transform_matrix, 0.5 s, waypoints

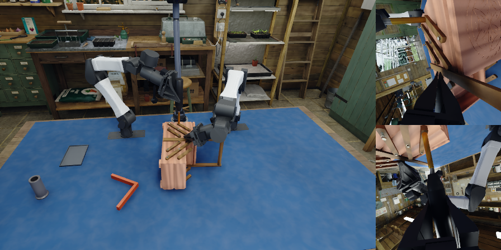R 227 -29 291, 47 82 -32, -87 50 1, 35. L 348 -13 174, -27 -84 -46, 45 31 -84, 3. Camera 1113 -134 744, -82 14 -55, 15 99 2
right matrix: -0.165 -0.866 0.472 0.227 -0.269 0.500 0.823 -0.029 -0.949 0.009 -0.316 0.291; gripper: 0.035
left matrix: -0.850 0.449 -0.275 0.348 0.437 0.311 -0.844 -0.013 -0.293 -0.838 -0.461 0.174; gripper: 0.003

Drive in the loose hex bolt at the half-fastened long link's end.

right matrix: -0.165 -0.866 0.472 0.227 -0.269 0.500 0.823 -0.029 -0.949 0.009 -0.316 0.294; gripper: 0.025
left matrix: -0.850 0.449 -0.275 0.348 0.438 0.312 -0.843 -0.013 -0.293 -0.837 -0.462 0.174; gripper: 0.004
